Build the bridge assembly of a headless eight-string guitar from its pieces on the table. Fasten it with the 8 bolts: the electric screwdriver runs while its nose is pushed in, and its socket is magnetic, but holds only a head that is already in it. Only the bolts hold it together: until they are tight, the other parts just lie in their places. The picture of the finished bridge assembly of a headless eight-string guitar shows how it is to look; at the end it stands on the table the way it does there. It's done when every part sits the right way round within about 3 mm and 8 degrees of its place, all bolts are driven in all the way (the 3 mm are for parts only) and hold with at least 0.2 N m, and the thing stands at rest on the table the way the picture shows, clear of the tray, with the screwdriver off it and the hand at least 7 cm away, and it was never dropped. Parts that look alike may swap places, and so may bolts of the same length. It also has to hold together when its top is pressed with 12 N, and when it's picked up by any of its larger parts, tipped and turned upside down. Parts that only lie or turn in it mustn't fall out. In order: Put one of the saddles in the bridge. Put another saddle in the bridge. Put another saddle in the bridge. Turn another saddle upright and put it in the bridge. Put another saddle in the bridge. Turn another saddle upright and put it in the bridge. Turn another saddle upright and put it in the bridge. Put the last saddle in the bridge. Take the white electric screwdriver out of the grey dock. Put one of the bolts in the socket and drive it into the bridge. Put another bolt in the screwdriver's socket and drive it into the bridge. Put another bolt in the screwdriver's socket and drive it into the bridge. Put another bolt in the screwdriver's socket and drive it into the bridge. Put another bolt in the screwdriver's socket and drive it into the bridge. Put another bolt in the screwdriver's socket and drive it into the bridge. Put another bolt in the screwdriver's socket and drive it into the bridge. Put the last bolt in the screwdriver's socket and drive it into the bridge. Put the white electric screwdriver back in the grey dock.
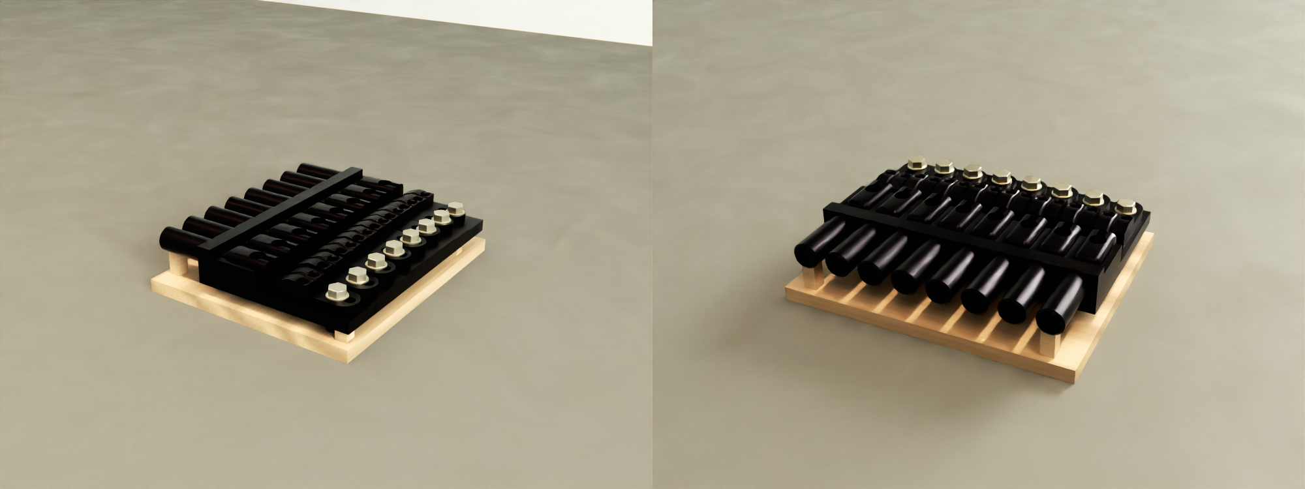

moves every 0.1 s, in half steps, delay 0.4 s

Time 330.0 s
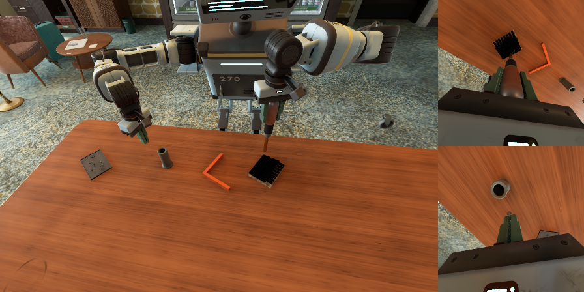C548 R417645389500600500456500410003e378596455 L533610375500600500402500480034e604568401

hold
hold
hold
hold
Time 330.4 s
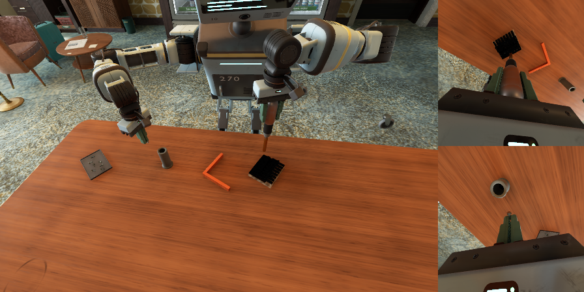C548 R417645389500600500456500410003e378596455 L533610375500600500402500480034e604568401

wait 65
R506498501
R518494500
R541492498499500497500
R567492495497498492500
R590498493496494480500
R608506492493492463500
R614516493491490454500e503518493
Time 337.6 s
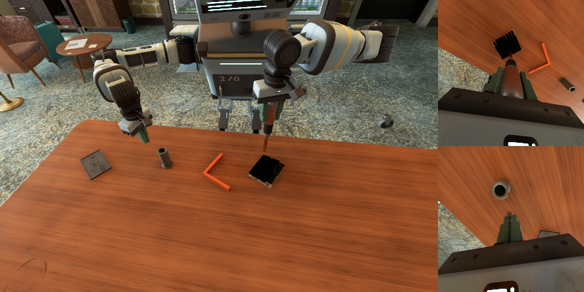C548 R420645389501600500456500410003e379596453 L533610375500600500402500480034e604568401

R614520493487490449500 Le500500500
R614524493486490447500e501532498
R612530494488490447500
R611522491483492447500
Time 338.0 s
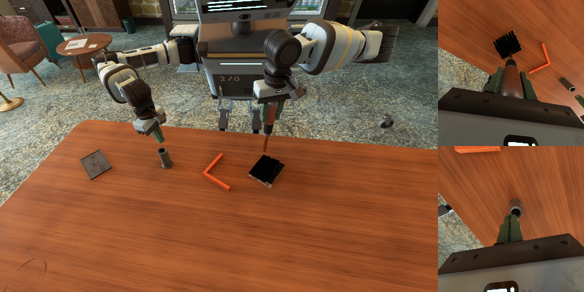C548 R440645387519598497460505408003e381598448 L533610374500600500402500480034e604567401

R607528494483492447500
R605528493482492449500
R605528493482494449500e520564485
R605524493481494448500
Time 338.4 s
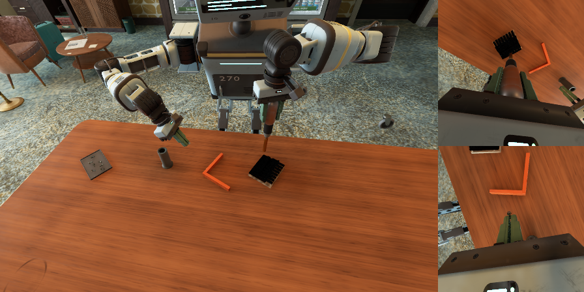C548 R464650386554584492470510405003e382606447 L533610375500600500402500480034e604567401

R605522491481496448500
R605522491481496451500
R601520489482498458500
R589520490486500469500
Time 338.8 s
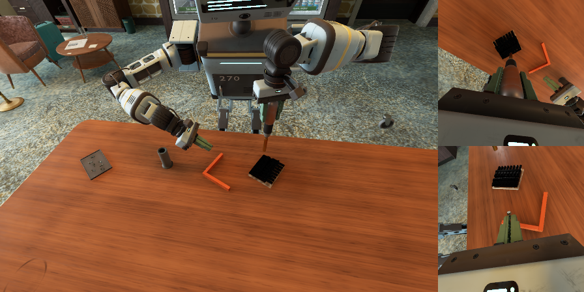C548 R487656385581557487479508403003e386620443 L533610374500600500402500480034e604567401

R572518488493502483500e553552479
R551512491
R534508494498500499500
R520504496
